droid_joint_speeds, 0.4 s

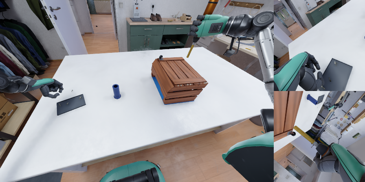R joints 40 61 6 91 107 -60 -131, 622 -416 1131, 99 1 -11, -2 99 -14, 0, tips 34 64 102, 20 39 66, 5 37 66, -9 34 62, -22 32 59. L joints 39 55 -23 95 69 -64 5, 578 300 840, -3 -20 -98, -96 27 -2, 0, tips 18 -36 106, 18 -58 108, 6 -43 74, -10 -40 65, -22 -39 60. Torso joints 198. Base. Head -14 37. Camera 162 -21 1244, 65 -19 -74, -23 -97 4

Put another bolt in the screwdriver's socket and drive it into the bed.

[0.00, 0.00, 0.00, 0.00, 0.00, 0.00, 0.00, 1.00, 0.000, 0.000, 0.000, 0.000, 0.000, 0.000, 0.000, 0.000, 0.000, 0.000, 0.000, 0.000, 0.000, 0.000, 0.000, 0.51, -0.36, -0.18, -0.89, 0.60, -0.62, -1.65, 1.00, 0.000, 0.000, 0.000, 0.000, 0.000, 0.000, 0.000, 0.000, 0.000, 0.000, 0.000, 0.000, 0.000, 0.000, 0.000, 0.000, 0.000, 0.000, 0.000, 0.00, 0.00]
